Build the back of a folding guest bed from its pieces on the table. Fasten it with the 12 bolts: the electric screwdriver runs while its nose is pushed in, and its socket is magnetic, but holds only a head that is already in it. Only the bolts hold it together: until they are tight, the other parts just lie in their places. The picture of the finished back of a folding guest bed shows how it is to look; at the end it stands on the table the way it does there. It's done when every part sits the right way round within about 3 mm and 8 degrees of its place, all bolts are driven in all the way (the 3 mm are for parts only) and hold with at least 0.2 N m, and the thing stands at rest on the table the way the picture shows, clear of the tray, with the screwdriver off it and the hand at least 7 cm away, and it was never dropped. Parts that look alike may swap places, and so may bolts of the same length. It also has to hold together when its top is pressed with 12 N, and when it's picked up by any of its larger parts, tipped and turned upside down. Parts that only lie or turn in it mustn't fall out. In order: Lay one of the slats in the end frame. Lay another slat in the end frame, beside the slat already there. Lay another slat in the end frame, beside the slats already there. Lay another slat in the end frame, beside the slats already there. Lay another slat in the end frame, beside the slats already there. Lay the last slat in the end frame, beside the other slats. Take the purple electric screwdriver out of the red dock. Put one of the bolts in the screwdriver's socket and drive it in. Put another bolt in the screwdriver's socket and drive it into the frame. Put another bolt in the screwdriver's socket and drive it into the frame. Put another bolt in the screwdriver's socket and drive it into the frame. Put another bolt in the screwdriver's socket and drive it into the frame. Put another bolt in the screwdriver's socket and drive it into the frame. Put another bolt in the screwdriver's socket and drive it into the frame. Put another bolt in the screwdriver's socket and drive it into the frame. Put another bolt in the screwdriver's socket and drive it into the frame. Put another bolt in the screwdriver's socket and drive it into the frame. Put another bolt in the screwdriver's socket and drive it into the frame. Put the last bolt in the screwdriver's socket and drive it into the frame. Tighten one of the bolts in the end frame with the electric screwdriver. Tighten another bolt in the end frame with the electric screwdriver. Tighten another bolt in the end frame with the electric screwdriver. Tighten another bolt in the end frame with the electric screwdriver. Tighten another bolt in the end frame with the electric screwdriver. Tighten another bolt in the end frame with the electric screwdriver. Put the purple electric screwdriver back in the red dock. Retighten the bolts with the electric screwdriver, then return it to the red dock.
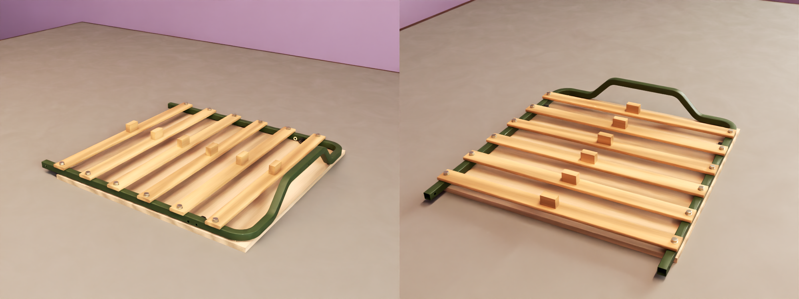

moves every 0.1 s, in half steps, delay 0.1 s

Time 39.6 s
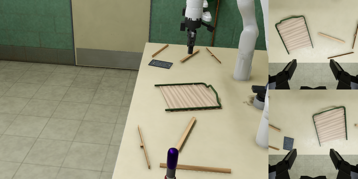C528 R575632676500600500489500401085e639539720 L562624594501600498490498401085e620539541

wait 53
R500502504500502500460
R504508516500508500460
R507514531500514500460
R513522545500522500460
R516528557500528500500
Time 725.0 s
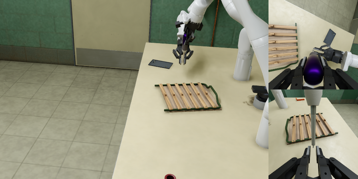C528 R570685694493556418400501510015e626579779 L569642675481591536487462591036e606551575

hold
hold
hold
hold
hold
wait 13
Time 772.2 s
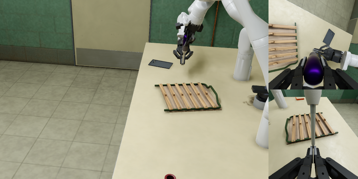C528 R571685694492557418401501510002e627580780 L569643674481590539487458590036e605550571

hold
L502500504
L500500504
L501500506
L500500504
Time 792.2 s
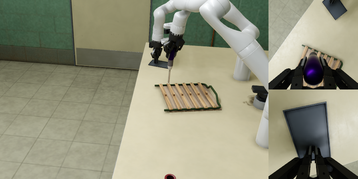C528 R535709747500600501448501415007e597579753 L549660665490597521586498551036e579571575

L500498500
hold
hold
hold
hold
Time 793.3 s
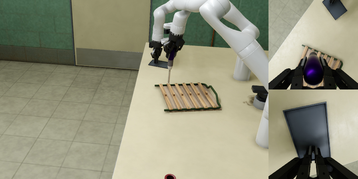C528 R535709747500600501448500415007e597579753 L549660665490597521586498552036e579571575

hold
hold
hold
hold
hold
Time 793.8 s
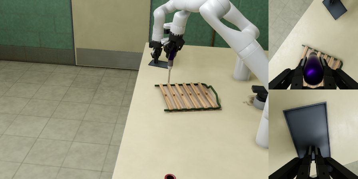C528 R535709747500600501448500415007e597579753 L549660665490597521586498551036e579571575

L498500500
L498502500
hold
L500502498
hold
hold
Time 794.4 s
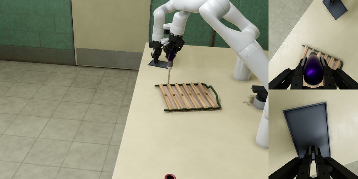C528 R535709747500600501448500415007e597579753 L549661665490597521586498551036e579571575

L502500500
hold
hold
hold
hold
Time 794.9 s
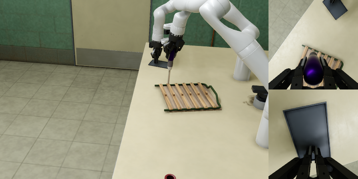C528 R535709747500600501448500415007e597579753 L549661665489597522586498552036e579571574

hold
hold
hold
hold
hold
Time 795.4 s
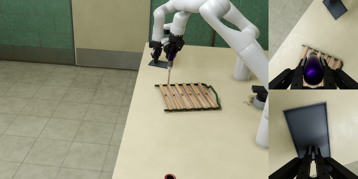C528 R535709747500600501448500415007e597579753 L549661665489597522586498552036e579571574

hold
hold
hold
hold
hold
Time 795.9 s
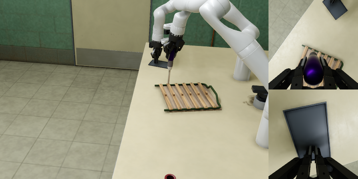C528 R535709747500600501448500415007e597579753 L549661665489597522586498552036e579571574

hold
hold
hold
hold
hold
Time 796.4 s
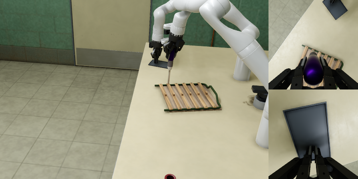C528 R535709747500600501448500415007e597579753 L549661665489597522586498552036e579571574

hold
hold
hold
hold
L502500500
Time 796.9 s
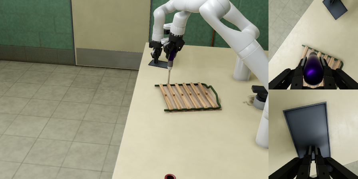C528 R535709747500600501448500415007e597579753 L549661665489597522586498552036e579571574

L504500500
hold
L498500500
hold
hold
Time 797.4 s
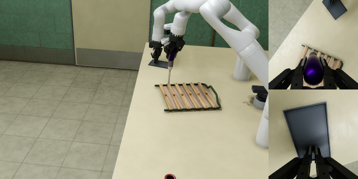C528 R535709747500600501448500415007e597579753 L550661665489597522586498551036e579571574

hold
hold
hold
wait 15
L500502498
L502506496
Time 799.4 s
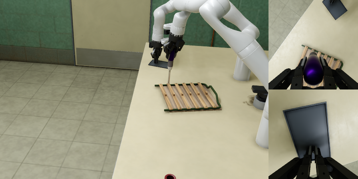C528 R535709747500600501448500415007e597579753 L549661665490597522586497551036e579571574

L502510496
L502512498
L502512498
L502514498
hold
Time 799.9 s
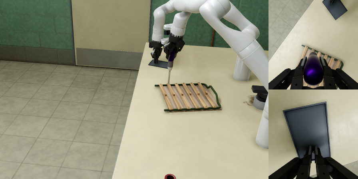C528 R535709747500600501448500415007e597579753 L549662665489597522586498552036e579571574

hold
hold
L502512498
hold
hold
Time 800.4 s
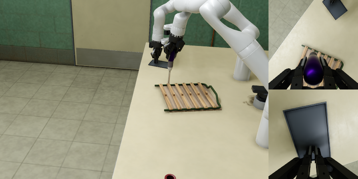C528 R535709747500600501448500415007e597579753 L549662665489597522586498552036e579571574

hold
hold
hold
L502512498
hold
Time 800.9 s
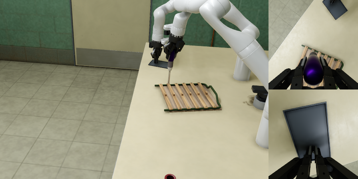C528 R535709747500600501448500415007e597579753 L549662665489597522586497552036e579571574

L502512498
L502514498
hold
hold
hold
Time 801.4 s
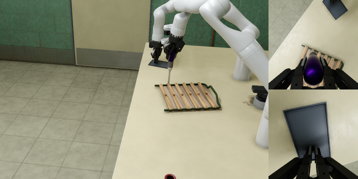C528 R535709747500600501448500415007e597579753 L549662665489597522586498552036e579571574

hold
hold
hold
hold
L502512498
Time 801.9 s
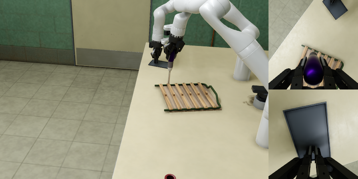C528 R535709747500600501448500415007e597579753 L549663665489597522586498552036e579571574

hold
hold
L500512498
hold
L502514498
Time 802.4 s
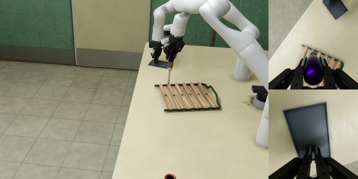C528 R535709747500600501448500415007e597579753 L549663665490597522586497552036e579571574

hold
hold
hold
hold
hold
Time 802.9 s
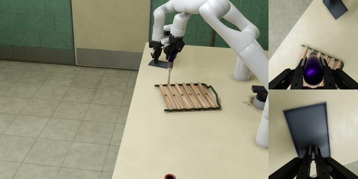C528 R535709747500600501448500415007e597579753 L549663665489597522586498552036e579571574

hold
hold
L500512498
L500508498
L500504498
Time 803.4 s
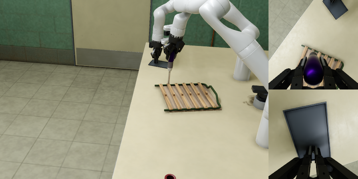C528 R535709747500600501448500415007e597579753 L549663665490597522585497552036e579571574

L502500500
L500498500
hold
hold
hold
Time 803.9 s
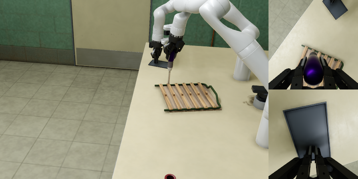C528 R535709747500600501448500415007e597579753 L549662665490597522586497552036e579571574

hold
hold
hold
hold
hold
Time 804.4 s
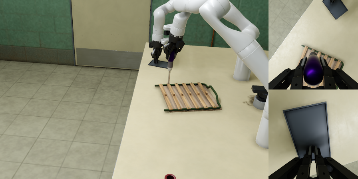C528 R535709747500600501448500415007e597579753 L549662665490597522586498552036e579571574

hold
hold
hold
hold
hold
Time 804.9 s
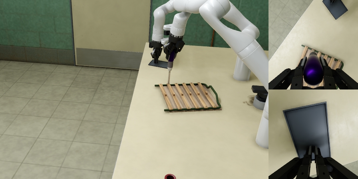C528 R535709747500600501448500415007e597579753 L549662665490597522586498552036e579571574

hold
hold
hold
hold
hold
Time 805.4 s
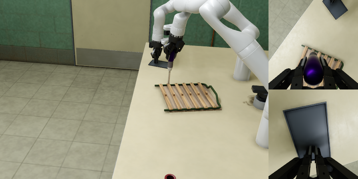C528 R535709747500600501448500415007e597579753 L549662665490597522586498552036e579571574

hold
hold
hold
R500502500500500500507
L496500498500500496500
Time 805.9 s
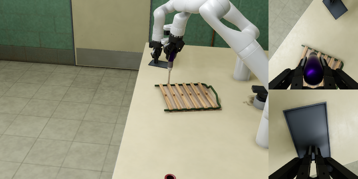C528 R535709747500600501448500415007e597579753 L549662665490597522586498552036e579571574

L489500495503500492500
L474500487508500483500
R500500500 L461500476513500474500
R500490500 L451504471519500470500
R500476500500498500495 L450508469519500470500
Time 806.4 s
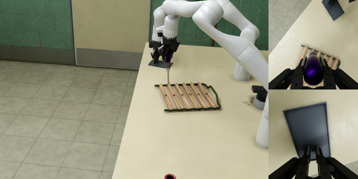C528 R535709747500600501448500415014e597579753 L543663662504595530584481551036e572577569

R494464501500492502500 L453512473517500470500
R492464503500484500500 L457514474517498472500
R488470503500474500500 L468512481514498480500
R485476506500466500500 L485506490509500489500
R484482504500462500500 L494496499
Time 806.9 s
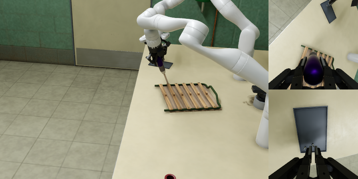C528 R533700747499600501461500408008e600576753 L532667655526586543576454546036e558594558

R484484504500464500500 L494488499
R486498503500470500500 L491478495
R492516503500478500500 L489470493
R498530500500488500500 L496456496e504490500
R496528500 L508444501502500502500
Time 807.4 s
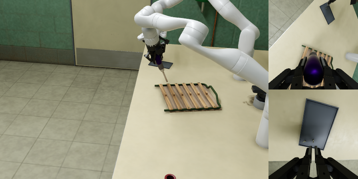C528 R531701748499600500488500401008e599579756 L530662654527586544575453546036e558594558

R498518500 L530440503503498510500
L549442503505496513500
R500498500500500500500 L565444503508496517500
L570444500508496519500
L579440502508496521500
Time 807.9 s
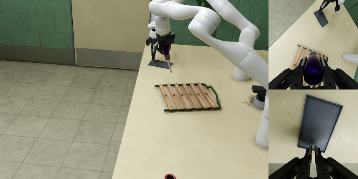C528 R530703748499600500489500401008e598581757 L541647655516586548579460546036e565579550

L585440501506496521500e576414458
R500500500 L580440499506496521500
L572446498508498519500
L560454500508498515500
L542466499503498512500
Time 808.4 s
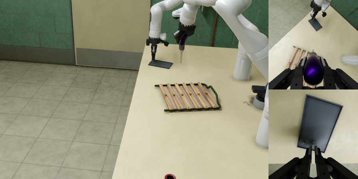C528 R530704748499600500488500401008e598582757 L562632655497584555584473546036e586557539

L524478501503500506500
L510488499502500502500
hold
L500498500
hold
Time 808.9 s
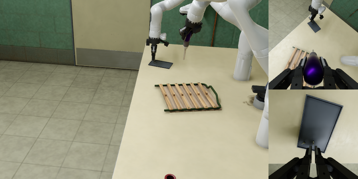C528 R530704748499600500488500401008e598582757 L567628655493583556585475546036e594551536

hold
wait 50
R498510500
R496518500
R498522500
R498514500
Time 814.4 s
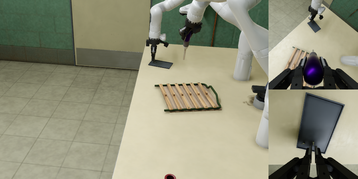C528 R530706748500600500488500401008e597583757 L567628655493583556585475546036e594551537

R502512500
R502512500
R500508502
R500506500
R500506500
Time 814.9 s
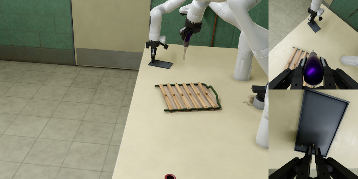C528 R530709748499600500488500401008e596584757 L567628655493583556585475546036e594551537

hold
R502506500500500500495
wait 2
R502506500500500500494
R502500500
hold
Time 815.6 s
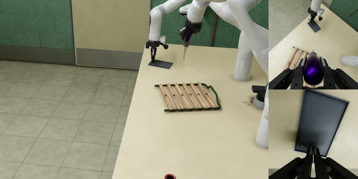C528 R530709748499600500488500401002e596584757 L567628655493583556585475546036e594551537

hold
hold
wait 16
R500496500
R500482500
R500472498
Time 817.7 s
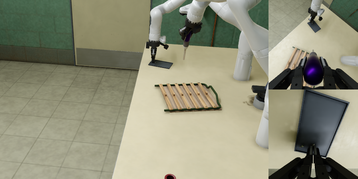C528 R530709748499600500488500401002e596584757 L567628655493583556585475546036e594551537

R503460494498504496500
R511456487495508490500
R517456474493516487500
R526472461490522481500
R531486454487524477500
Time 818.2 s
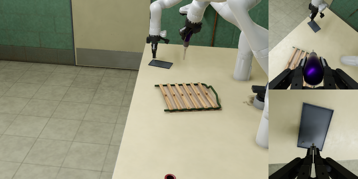C528 R532698745504600497482498402002e598580756 L567628655493583556585475546036e594551537

R533490454487526477500
R533492454485526477500
R533492454485526477500
R533492454485526475500
R533494454487526475500
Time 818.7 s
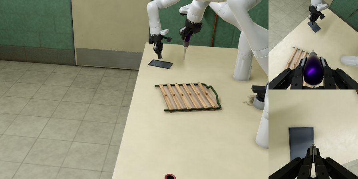C528 R541694733522596483458493409002e594583754 L567628655493583556585475546036e594551537

R533492456487526475500
R533490456485526477500
R535490454485526477500
R537492454485526477500
R535490454485526477500
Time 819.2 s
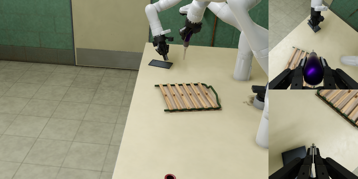C528 R549692722534588467438494422002e592587755 L567628655493583556585475546036e594551537

R534488458487526477500
R534490458487526477500
R533492456486528479500
R535492456485528477500
R534490458485526477500
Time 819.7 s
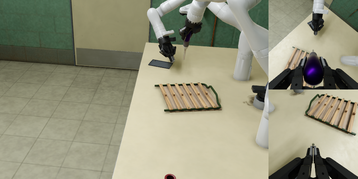C528 R559689708541574446419502441002e594589759 L567628655493583556585475546036e594551537

R531490456485526477500
R532492458488526479500 L500500504
R528492463488524481500 L502502516
R523492469490520485500 L503504532
R518494478493514489500 L506510552
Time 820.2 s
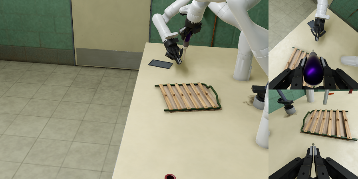C528 R568686697539558429409514461002e598590765 L567629657494583556585475546036e593551538

R510496485495510492500 L507516564
L509524563
L508528553
L506528536
L502522518
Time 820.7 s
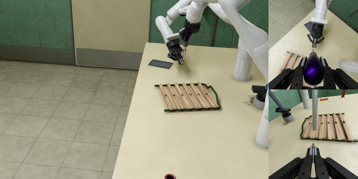C528 R570685693537553423407518468002e599590767 L568634670494583556585475546036e590555552

hold
hold
L502496500
hold
hold
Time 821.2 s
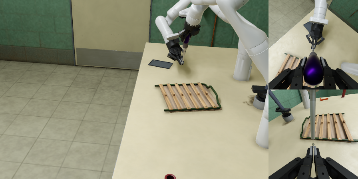C528 R570685693537553424407518468002e599591767 L569638674493583556585475546036e589556554

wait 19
L500502500
L498508502
L498512504
L500512504
R500498500 L500508504
L500506504
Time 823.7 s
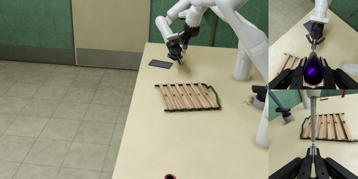C528 R570685693537553424407518468002e599590767 L569640674493583556585475546036e588556555

L498504502
L500502502
L500502502e492506501
L500502502
L498502502
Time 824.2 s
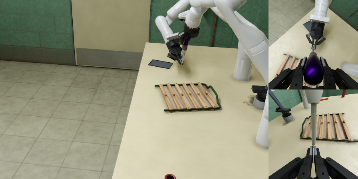C528 R570685693537553424407518468002e599590767 L569642675493583556585475546036e587557556

hold
L498500502
L498502500
hold
L498502496
